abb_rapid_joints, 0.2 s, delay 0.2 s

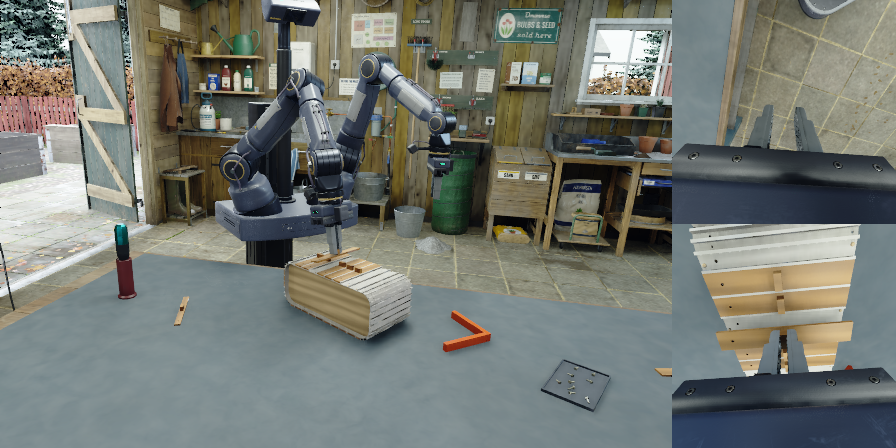R joints -46 57 -58 92 39 46 146, 544 -130 166, 17 4 -98, -24 97 0, 7. L joints -31 26 -49 97 0 60 44, 452 300 253, 0 0 -100, -85 53 0, 24. Torso joints 533. Base. Camera 1524 -758 567, -81 52 -28, 53 85 3
T_ROB_R: MoveAbsJ [-46.1,57.3,-58.0,92.1,38.8,46.0,146.2], vmax, fine, tool0;
T_ROB_R: g_MoveTo 6.8;
T_ROB_L: MoveAbsJ [-30.7,26.3,-49.1,97.1,0.3,59.6,44.0], vmax, fine, tool0;
T_ROB_L: g_MoveTo 23.8;
Set_torso [533.0];
Set_base [0.0,0.0,0.0];

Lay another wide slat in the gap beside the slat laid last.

T_ROB_R: MoveAbsJ [-46.0,57.5,-57.7,92.3,39.0,45.5,146.0], vmax, fine, tool0;
T_ROB_R: g_MoveTo 0.0;
T_ROB_L: MoveAbsJ [-30.8,26.3,-49.1,97.2,0.2,59.5,44.1], vmax, fine, tool0;
